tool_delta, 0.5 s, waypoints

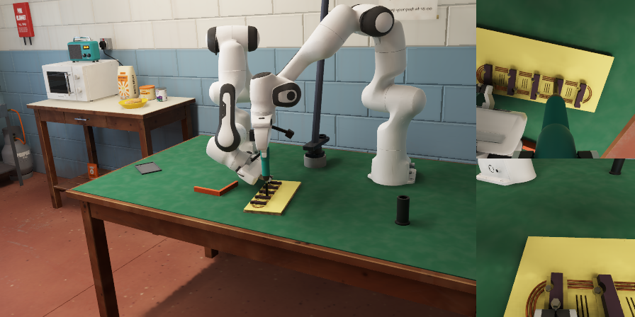R 79 689 1870, 84 47 -27, -31 0 -95, 2. L 63 528 1716, -1 100 1, -15 1 -99, 34. Camera 729, -2 30 95, 100 7 0

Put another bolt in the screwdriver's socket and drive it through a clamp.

R497500501500499500499 L500500504500499500467
